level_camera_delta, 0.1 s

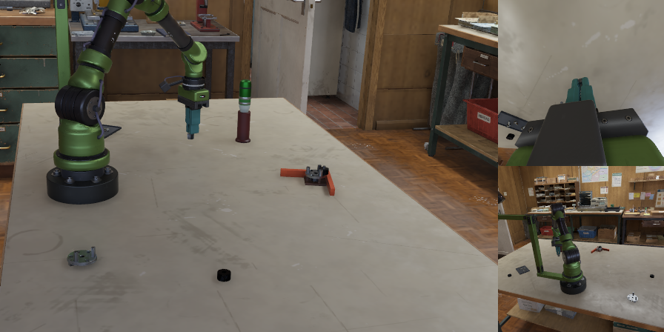R -138 568 1866, 0 100 0, 60 0 -80, 7. Camera 633, 2 34 94, 100 -5 0

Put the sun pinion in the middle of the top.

R546490491500475500493
